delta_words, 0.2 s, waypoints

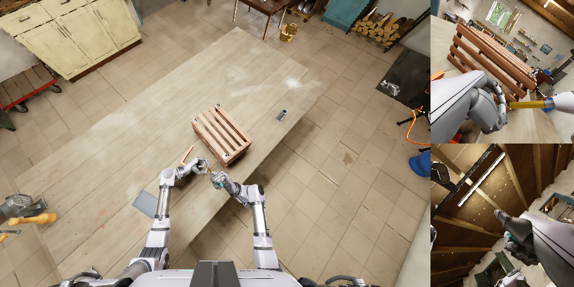R -31 599 45, -90 -33 -27, -2 -60 80, 0, tips 68 94 80, 21 32 66, 5 29 60, -10 27 56, -27 38 70. L -35 786 159, 91 37 -21, -19 -7 -98, 0, tips 16 -40 108, 21 -51 110, 5 -44 68, -12 -41 60, -27 -39 55. Base. Head 0 69. Camera 869, 0 93 36, 100 0 0

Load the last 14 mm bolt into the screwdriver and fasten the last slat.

R right 0 tipaway 0 open 1t497501500i500502498m500503498r500502496l500500497 L up 1 tipaway 0t501498499i500503498m500500500r500500500l500500500
